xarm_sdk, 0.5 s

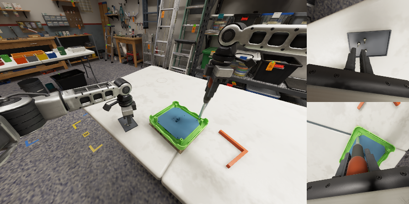R 478 -291 230, 0 0 -100, -97 25 0, 35. L 515 83 47, 0 0 -100, 97 23 0, 11. Base. Head -6 38. Camera 126 -9 470, 78 -8 -62, -10 -99 0
right.set_servo_cartesian([477.9, -291.3, 229.9, -180.0, 0.1, -104.6])
right.set_gripper_position(267)
left.set_servo_cartesian([515.1, 82.7, 46.5, 179.9, -0.3, 103.3])
left.set_gripper_position(88)
base.move(0.0, 0.0, 0.0)
head.move(-5.9, 38.0)

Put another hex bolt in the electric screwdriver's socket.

right.set_servo_cartesian([479.7, -287.1, 213.3, -179.9, 0.0, -104.6])
right.set_gripper_position(3)
left.set_servo_cartesian([514.9, 82.5, 18.9, 179.9, -0.3, 103.3])
base.move(-0.1, 0.0, 0.0)
head.move(-6.0, 38.0)
